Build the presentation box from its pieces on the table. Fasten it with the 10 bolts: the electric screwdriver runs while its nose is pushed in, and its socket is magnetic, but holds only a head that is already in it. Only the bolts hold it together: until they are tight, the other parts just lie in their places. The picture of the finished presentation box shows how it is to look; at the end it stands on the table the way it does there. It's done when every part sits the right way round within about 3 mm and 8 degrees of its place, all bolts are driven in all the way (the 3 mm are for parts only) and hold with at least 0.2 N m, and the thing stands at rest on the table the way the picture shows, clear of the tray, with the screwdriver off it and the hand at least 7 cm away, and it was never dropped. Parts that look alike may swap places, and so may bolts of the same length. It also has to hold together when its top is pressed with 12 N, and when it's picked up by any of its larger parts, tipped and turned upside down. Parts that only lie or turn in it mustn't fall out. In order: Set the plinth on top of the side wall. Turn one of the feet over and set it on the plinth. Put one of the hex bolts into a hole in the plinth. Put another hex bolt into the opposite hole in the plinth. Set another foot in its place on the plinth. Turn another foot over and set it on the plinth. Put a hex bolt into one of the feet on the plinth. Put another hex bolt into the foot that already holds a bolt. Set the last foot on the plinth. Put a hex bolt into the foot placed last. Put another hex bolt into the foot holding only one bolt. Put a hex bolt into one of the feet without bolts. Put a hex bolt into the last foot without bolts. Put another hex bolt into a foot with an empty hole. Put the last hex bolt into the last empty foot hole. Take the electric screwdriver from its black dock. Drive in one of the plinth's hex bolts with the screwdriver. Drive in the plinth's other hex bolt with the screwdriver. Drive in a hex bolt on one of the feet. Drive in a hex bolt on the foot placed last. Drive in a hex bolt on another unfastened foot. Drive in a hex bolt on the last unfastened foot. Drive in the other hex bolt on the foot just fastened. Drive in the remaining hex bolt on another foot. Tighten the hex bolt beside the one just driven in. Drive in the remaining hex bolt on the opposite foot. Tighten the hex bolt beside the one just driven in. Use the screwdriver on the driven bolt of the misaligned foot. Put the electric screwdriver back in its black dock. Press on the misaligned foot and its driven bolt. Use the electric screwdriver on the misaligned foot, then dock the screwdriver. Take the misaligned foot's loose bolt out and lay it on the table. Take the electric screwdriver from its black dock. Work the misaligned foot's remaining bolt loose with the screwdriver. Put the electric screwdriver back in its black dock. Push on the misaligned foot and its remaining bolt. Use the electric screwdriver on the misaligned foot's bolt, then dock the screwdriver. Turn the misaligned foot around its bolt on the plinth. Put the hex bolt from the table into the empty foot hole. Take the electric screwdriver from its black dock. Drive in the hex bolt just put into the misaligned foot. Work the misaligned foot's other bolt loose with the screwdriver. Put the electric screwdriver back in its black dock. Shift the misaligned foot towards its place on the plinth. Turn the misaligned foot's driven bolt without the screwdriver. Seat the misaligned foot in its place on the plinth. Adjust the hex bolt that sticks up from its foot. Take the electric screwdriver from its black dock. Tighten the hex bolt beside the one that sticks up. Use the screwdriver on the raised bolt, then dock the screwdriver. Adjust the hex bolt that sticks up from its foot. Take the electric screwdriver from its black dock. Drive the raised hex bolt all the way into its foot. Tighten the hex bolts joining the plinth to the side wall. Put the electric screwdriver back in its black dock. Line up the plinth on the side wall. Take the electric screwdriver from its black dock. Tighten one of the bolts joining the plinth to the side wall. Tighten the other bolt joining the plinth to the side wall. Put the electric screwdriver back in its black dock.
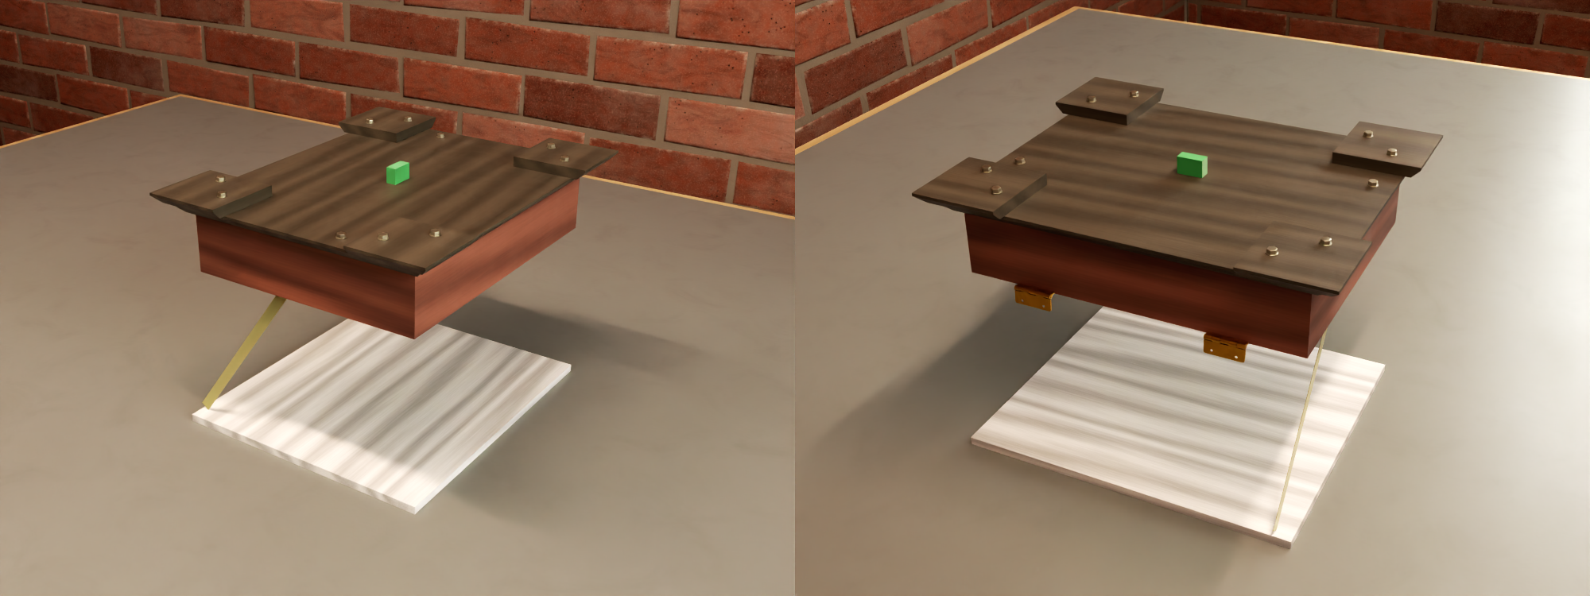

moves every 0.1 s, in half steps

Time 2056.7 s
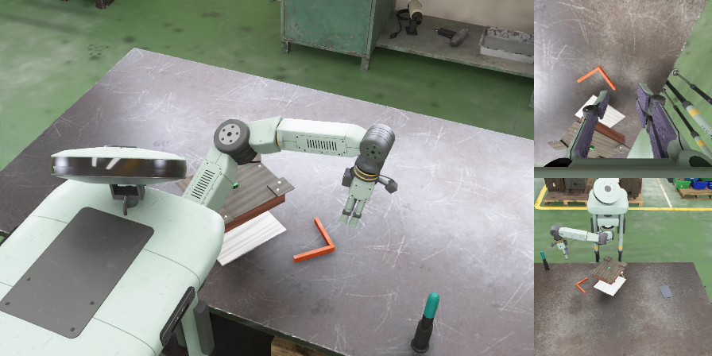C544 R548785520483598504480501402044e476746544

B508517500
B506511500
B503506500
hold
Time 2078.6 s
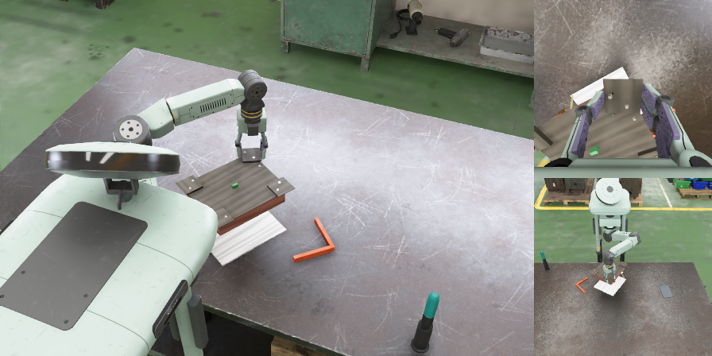C544 R482806604496600501599504512058e406755559

hold
hold
R502500500498500502500
hold
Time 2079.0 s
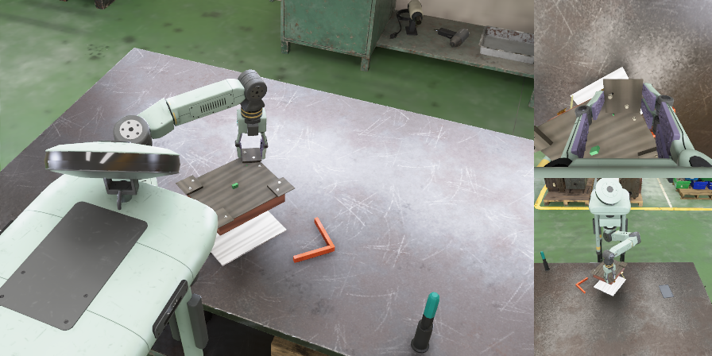C544 R482806604496600500599504512058e406755559

R502500500497500505500
hold
hold
hold
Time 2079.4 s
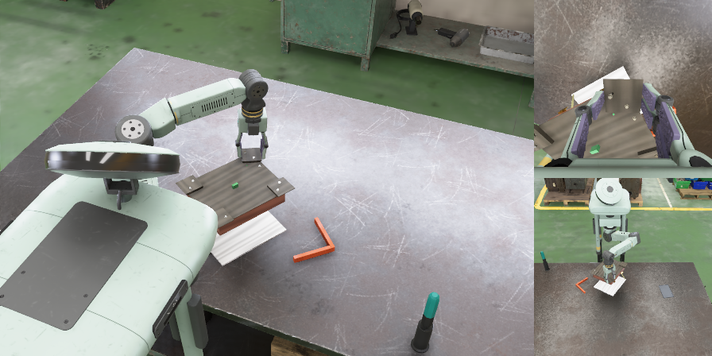C544 R482806604495600499599505512058e407755559

hold
hold
hold
hold
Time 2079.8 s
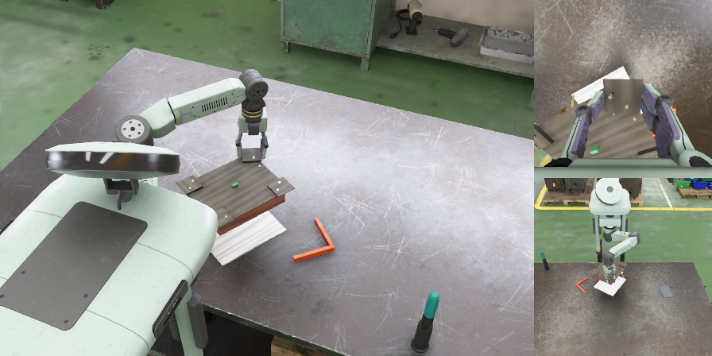C544 R482806604495600499599505512058e407755560

hold
hold
hold
hold
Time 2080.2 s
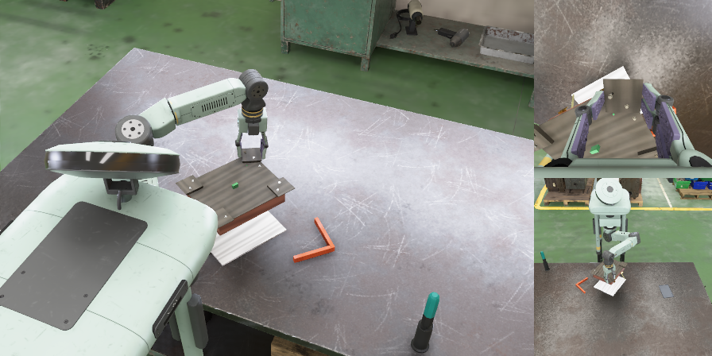C544 R482806604495600499599505512058e407755560

R500500500500498502500
R500500500500496502500
R500500500500492502500
R500500500500492502500
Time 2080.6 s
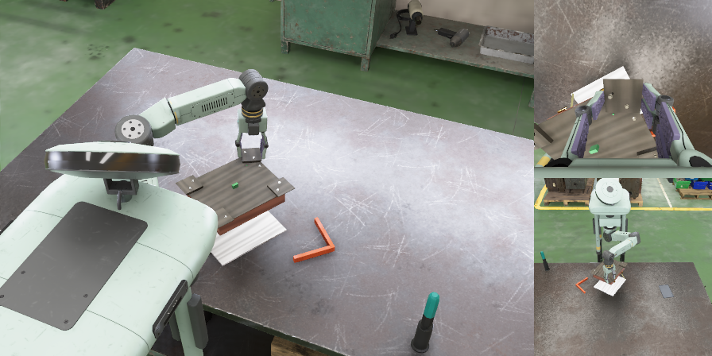C544 R482806604495600499599505515058e407755559

R500500498500492502500
R500500500500492502500
R500500500498492502500
R500500500498492502500
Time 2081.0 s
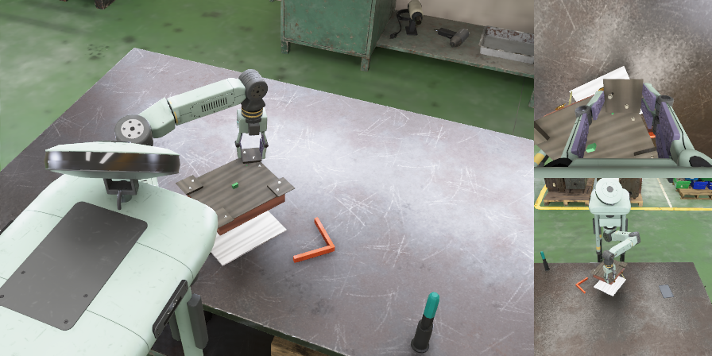C544 R482806604495600499598505519058e407754559

R500500500500490502500
R500500498500490502500
R500500500500492502500
R500500500500492502500
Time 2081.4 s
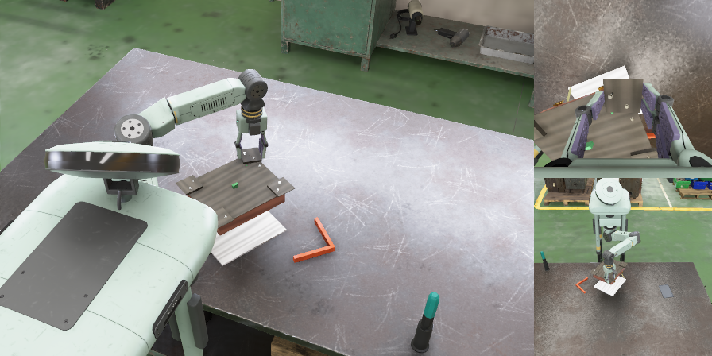C544 R482806604495600499597505525058e407754559

R500500500500492502500
R500500500498492502500
R500500500498492502500
R500500500500492502500
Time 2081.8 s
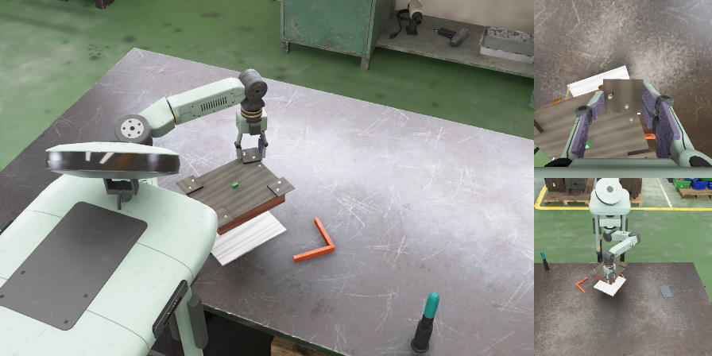C544 R482806604495600498595506530058e407754559

R500500500500494502500
hold
R500500500
hold
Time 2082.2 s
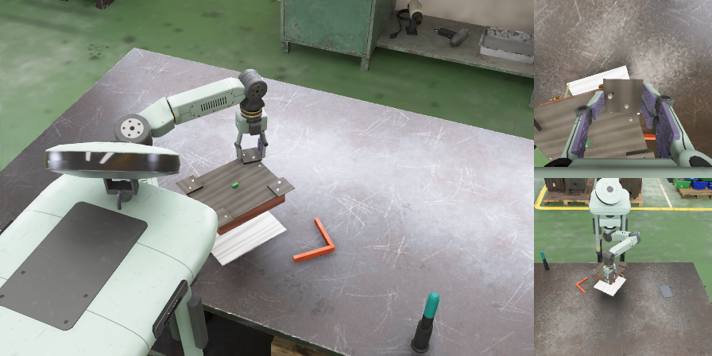C544 R482806603495600498595506532058e407754559

hold
hold
hold
hold
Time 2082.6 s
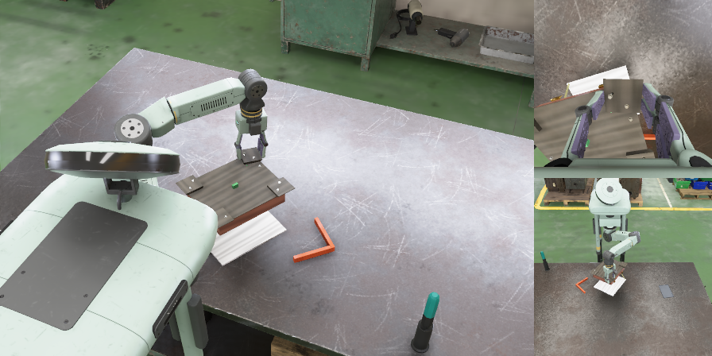C544 R482806603495600498595506532058e407754559

hold
hold
hold
hold
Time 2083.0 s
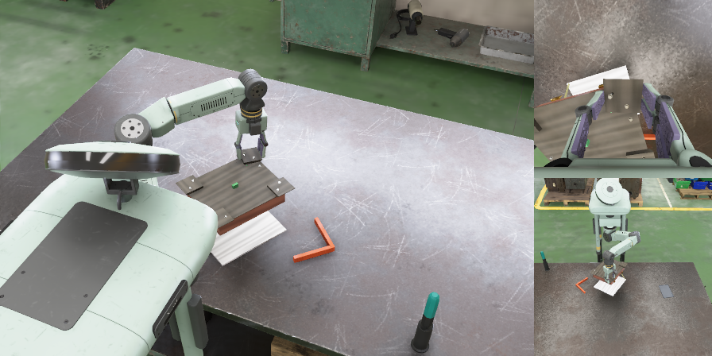C544 R482806603495600498595506532058e407754559

hold
hold
hold
hold
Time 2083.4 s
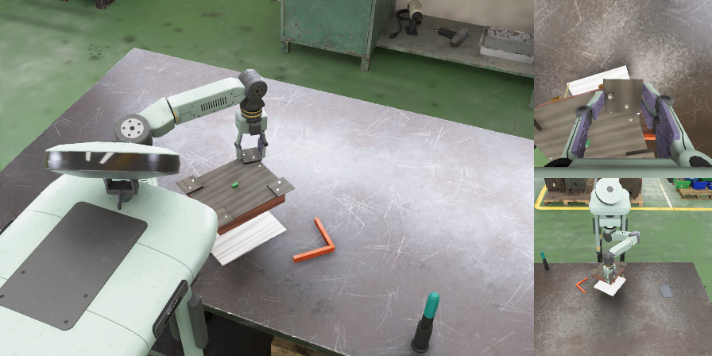C544 R482806603495600498595506532058e407754559

hold
hold
hold
hold
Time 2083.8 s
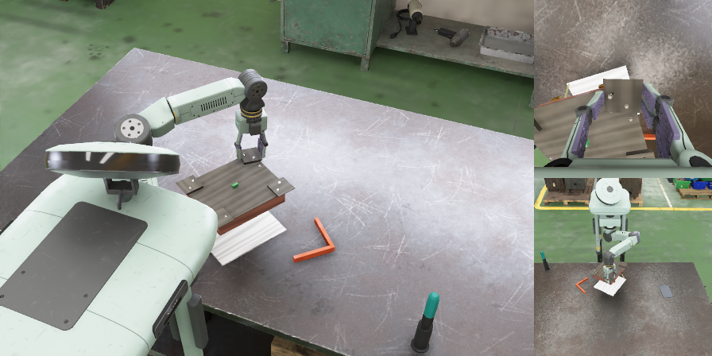C544 R482806603495600498595506532058e407754559

hold
hold
hold
hold
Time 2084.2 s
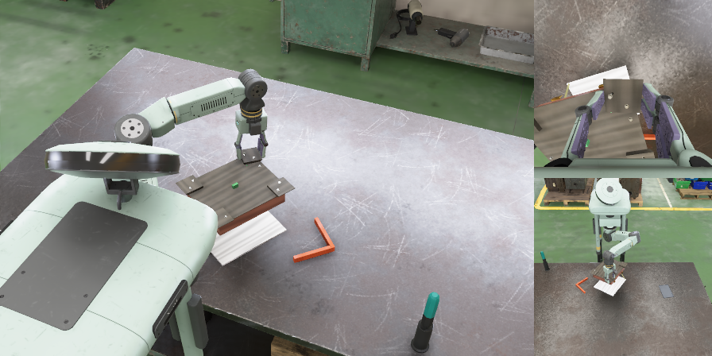C544 R482806603495600498595506532058e407754559

hold
hold
hold
hold
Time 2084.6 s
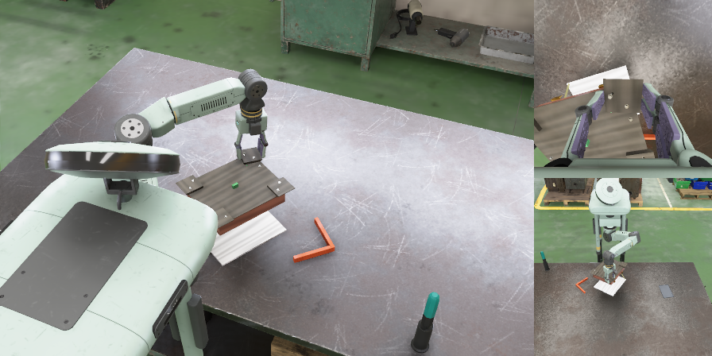C544 R482806603495600498595506532058e407754559

hold
hold
hold
hold
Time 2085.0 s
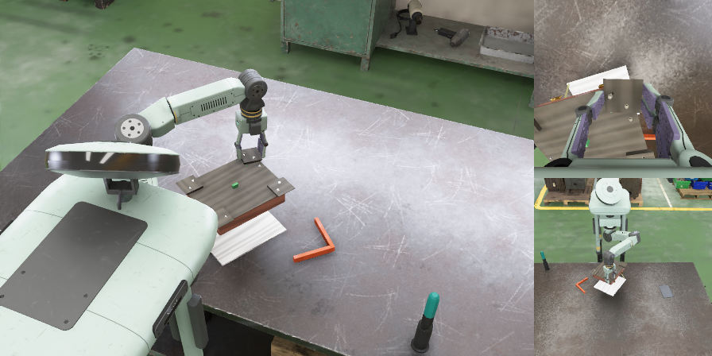C544 R482806603495600498595506532058e407754559

hold
hold
hold
hold
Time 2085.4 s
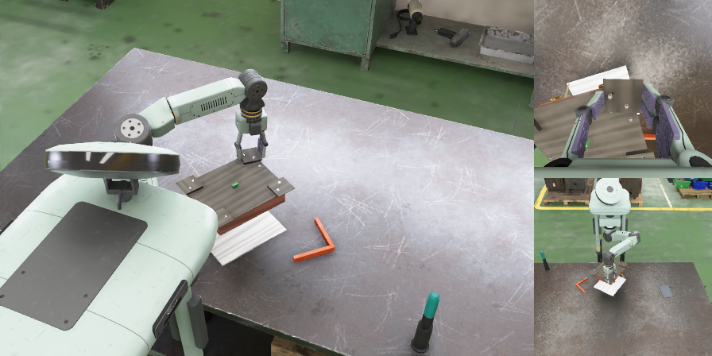C544 R482806603495600498595506532058e407754559

hold
hold
hold
hold
